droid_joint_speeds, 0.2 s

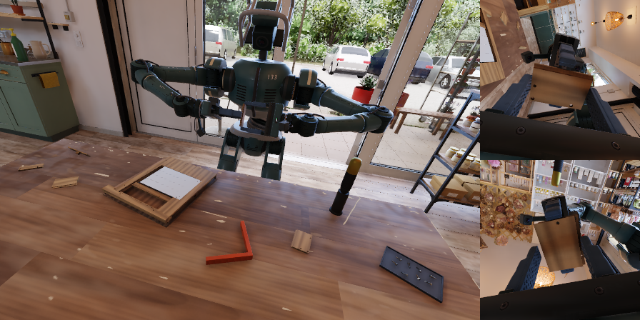R joints 98 55 -108 118 18 32 42, 387 -15 311, -4 100 -1, -90 -4 -43, 56. L joints 78 57 -86 121 -5 26 -29, 385 10 309, 1 -100 0, -42 0 91, 76. Torso joints 342. Base. Camera 1106 129 563, -85 -15 -51, -22 97 8

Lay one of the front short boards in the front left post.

[0.00, 0.00, 0.00, 0.00, 0.00, 0.00, 0.00, 0.59, 0.00, 0.00, 0.00, 0.00, 0.00, 0.00, 0.00, 0.36, 0.000, 0.000, 0.000, 0.00]
